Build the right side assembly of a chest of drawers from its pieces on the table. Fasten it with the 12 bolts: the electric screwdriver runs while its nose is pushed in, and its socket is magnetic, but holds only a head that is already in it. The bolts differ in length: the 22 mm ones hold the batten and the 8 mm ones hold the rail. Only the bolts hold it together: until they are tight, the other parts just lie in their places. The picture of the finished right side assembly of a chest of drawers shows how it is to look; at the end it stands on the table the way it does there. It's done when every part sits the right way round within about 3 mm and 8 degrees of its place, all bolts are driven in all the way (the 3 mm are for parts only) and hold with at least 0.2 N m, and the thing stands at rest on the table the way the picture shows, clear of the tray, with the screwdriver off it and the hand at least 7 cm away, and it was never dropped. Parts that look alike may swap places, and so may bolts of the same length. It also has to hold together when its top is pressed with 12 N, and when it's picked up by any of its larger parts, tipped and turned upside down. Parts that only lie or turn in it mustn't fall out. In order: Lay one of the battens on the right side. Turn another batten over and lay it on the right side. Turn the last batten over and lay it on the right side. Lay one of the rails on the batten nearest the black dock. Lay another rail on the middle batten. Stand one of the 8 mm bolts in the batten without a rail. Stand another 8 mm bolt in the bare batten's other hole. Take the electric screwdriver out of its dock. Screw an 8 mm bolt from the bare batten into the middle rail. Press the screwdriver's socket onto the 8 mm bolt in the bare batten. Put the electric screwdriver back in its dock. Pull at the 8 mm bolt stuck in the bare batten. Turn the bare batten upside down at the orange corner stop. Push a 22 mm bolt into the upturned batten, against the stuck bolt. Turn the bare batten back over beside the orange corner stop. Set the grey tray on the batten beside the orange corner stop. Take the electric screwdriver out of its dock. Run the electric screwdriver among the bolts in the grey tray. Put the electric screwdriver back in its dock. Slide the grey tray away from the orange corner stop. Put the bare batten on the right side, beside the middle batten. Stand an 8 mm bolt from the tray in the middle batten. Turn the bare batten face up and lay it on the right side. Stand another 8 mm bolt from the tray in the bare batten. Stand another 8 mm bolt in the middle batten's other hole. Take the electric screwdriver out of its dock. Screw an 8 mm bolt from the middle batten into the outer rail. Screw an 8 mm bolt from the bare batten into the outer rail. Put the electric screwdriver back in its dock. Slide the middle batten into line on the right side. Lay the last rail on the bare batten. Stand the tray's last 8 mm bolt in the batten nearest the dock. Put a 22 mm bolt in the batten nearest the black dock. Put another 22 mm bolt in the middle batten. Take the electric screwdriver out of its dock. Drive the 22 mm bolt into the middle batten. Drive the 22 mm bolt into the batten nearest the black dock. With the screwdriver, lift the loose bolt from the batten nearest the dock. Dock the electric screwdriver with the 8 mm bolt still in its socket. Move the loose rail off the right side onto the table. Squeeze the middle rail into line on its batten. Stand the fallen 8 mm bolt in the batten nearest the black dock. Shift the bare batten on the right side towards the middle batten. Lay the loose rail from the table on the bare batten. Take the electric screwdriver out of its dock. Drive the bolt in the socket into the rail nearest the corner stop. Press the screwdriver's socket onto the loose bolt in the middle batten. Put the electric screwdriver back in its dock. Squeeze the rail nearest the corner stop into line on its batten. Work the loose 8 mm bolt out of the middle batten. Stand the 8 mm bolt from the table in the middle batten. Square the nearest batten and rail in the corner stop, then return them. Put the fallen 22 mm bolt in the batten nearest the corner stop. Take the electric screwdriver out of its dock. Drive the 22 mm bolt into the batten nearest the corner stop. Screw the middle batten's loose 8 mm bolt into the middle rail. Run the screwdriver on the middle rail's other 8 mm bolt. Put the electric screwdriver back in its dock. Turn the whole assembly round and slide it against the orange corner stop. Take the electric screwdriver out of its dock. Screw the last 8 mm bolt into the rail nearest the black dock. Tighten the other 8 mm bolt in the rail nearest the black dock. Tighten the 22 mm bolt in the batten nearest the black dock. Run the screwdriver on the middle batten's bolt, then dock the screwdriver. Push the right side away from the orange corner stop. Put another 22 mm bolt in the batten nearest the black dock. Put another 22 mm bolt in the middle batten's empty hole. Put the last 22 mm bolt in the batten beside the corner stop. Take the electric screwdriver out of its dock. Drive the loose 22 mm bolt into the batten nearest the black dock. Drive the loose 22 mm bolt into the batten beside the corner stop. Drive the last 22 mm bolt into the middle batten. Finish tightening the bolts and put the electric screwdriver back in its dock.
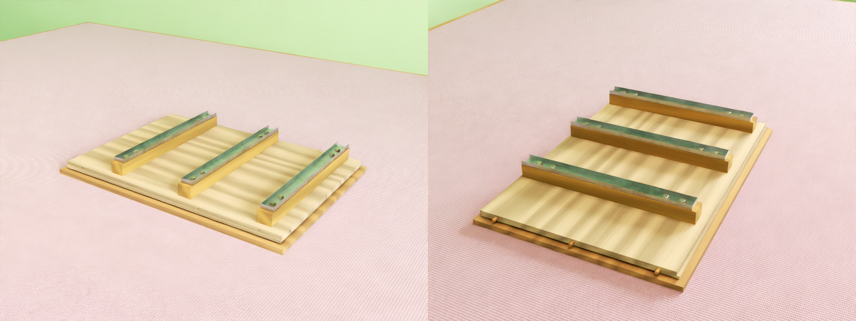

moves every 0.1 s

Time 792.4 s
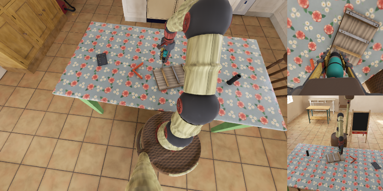C566 R542677409501600501562500422034e541547322

R500500498500495499500
R500499498500494499500
R500500499500494500500
R500500499500494500500
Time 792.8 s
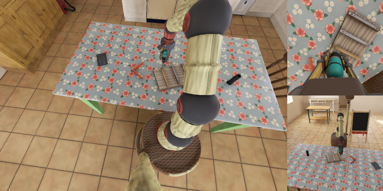C566 R542677409501600502568500427034e541547322

R500499499500493500500
R500499499500493500500
R500499499500493500500
R500499499500493500500
